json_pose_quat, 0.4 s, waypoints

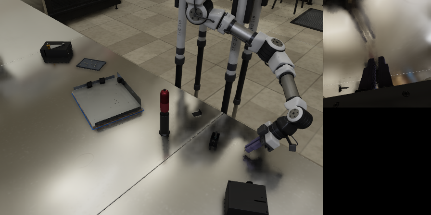R 564 421 35, 28 -55 -79, 94 33 10, 7. Base. Camera 1361 536 856, -64 -42 -64, -55 84 0
{"arm": {"position": [0.564, 0.421, 0.035], "rotation": [0.291, 0.560, 0.761, -0.147], "gripper": 0.007}, "base": [0.000, 0.000, 0.000]}

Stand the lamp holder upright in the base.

{"arm": {"position": [0.565, 0.421, 0.037], "rotation": [0.290, 0.558, 0.762, -0.153], "gripper": 0.000}}
